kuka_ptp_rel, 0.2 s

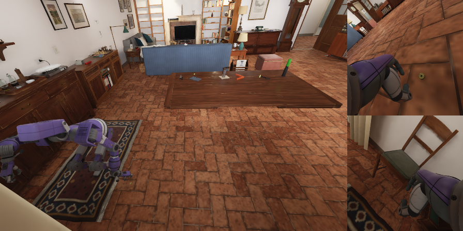R joints 50 79 17 144 77 -81 37, 470 -258 637, 0 0 -100, 97 25 0, 17, tips 17 25 106, 17 69 107, 6 44 74, -10 40 66. L joints 19 10 -11 61 -21 -63 156, 114 320 37, 0 0 -100, 60 -80 0, 17, tips 17 -24 107, 17 -69 108, 7 -43 74, -10 -40 66. Torso joints 11. Base. Camera 975 972 1571, -80 -8 -59, -6 100 -5

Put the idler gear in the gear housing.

R: GRIP(16.6)
L: PTP_REL {A1 -0.19, A2 -0.03, A3 0.00, A4 0.25, A5 -0.05, A6 -0.09, A7 0.03}
L: GRIP(16.8)
